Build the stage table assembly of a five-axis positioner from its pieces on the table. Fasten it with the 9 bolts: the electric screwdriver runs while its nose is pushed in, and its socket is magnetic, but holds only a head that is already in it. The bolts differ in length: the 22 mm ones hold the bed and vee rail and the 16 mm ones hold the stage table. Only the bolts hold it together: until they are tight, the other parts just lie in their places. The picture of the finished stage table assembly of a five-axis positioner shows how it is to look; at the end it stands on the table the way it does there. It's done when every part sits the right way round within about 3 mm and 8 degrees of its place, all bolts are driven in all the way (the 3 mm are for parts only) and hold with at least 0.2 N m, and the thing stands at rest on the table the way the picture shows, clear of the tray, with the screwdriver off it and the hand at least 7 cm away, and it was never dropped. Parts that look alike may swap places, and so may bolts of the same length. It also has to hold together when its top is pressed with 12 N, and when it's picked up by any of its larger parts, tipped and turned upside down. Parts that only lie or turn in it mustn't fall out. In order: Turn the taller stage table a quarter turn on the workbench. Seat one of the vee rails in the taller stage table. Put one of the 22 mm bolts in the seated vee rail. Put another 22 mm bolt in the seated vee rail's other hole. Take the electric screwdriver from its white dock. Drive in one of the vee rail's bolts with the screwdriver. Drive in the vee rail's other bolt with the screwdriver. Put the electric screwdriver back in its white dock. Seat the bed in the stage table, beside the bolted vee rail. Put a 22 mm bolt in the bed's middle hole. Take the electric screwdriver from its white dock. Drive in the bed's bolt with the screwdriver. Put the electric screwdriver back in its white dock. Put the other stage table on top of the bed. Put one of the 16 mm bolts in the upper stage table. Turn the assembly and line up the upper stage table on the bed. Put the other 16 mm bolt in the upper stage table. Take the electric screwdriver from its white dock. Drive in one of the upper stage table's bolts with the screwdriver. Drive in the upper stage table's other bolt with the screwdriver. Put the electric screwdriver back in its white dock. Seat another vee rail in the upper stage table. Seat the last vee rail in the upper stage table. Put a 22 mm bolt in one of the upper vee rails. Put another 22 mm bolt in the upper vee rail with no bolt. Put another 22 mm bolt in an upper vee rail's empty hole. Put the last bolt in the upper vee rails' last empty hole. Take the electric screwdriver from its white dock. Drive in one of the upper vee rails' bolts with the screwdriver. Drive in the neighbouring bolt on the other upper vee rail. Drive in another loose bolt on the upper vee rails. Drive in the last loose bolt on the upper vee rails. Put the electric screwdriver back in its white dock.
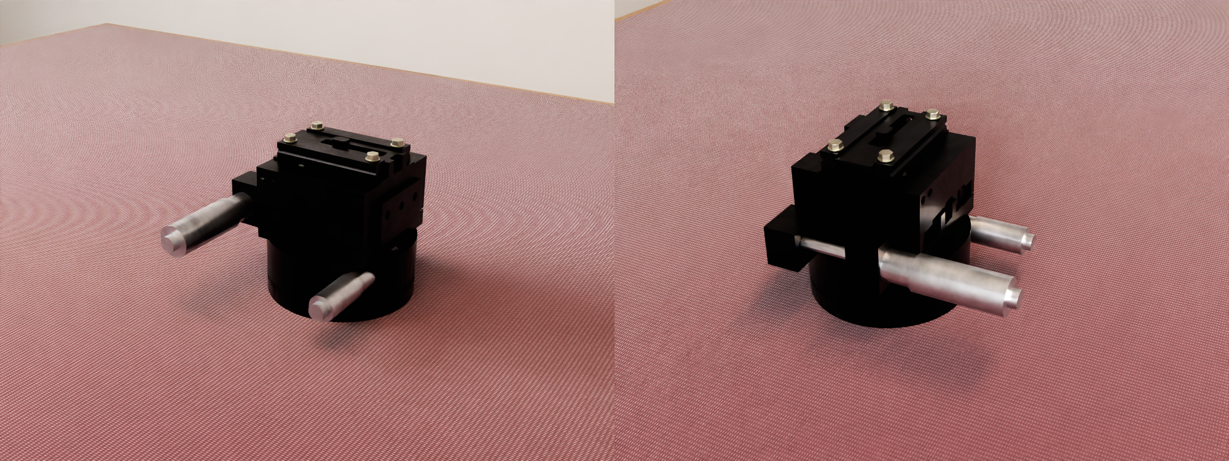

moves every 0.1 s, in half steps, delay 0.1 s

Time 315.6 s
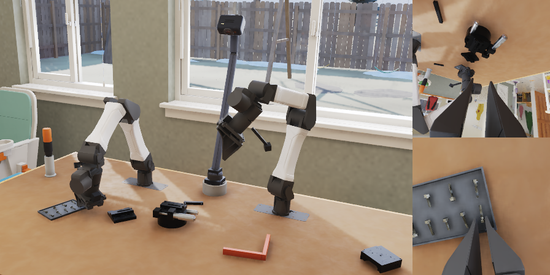C517 R385681628472593525567500574013 L516620597433574506494503400024

hold
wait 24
R497504505502500499494
hold
hold
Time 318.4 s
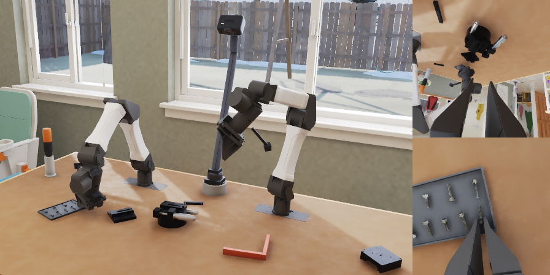C517 R384681628472592526567500574009 L516620597433574506494503400024

hold
R497504503500502500497
R497494503
R499480502
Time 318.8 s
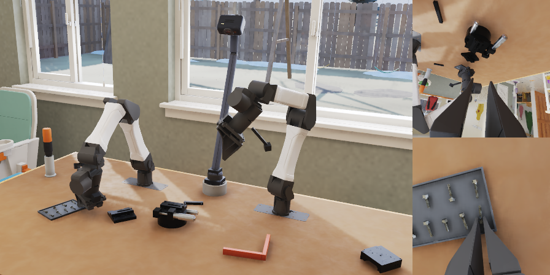C517 R384681628472593526567500574008 L516620597433574506494503400024

R499468498500500500500
R498460494
R496460495
R497466497
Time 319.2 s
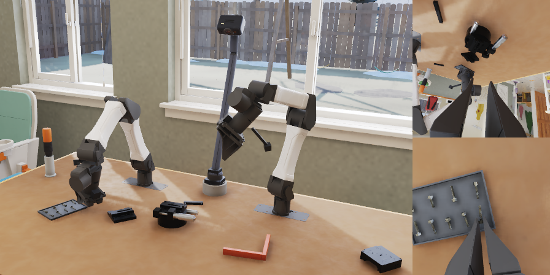C517 R385677628472592526567499574008 L516620597433574506494503400024

R499476498
hold
hold
hold
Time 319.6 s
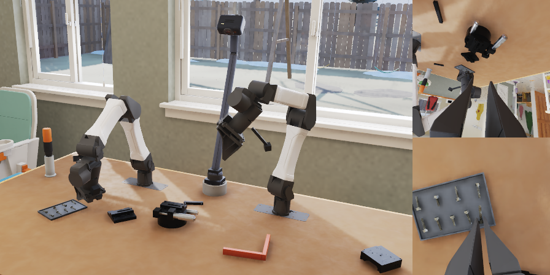C517 R384674628472592526567499574008 L516620597433574506494503400024

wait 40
R499494498
hold
hold
hold
hold
hold
hold
hold
hold
hold
hold
hold
hold
hold
hold
hold
hold
hold
hold
hold
hold
hold
hold
hold
hold
hold
hold
hold
hold
hold
hold
R502494499496500501500
R515488502490502503500
R530482508484502503500
R552478513475502501500
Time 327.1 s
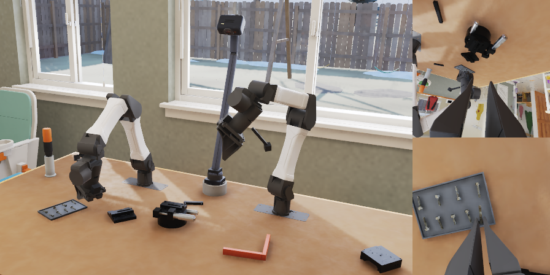C517 R386672628471593524568502574008 L516620597433574506494503400024

R567476515467502502500
R576480504460504500500
R579488486457504496500
R581492469454504493500
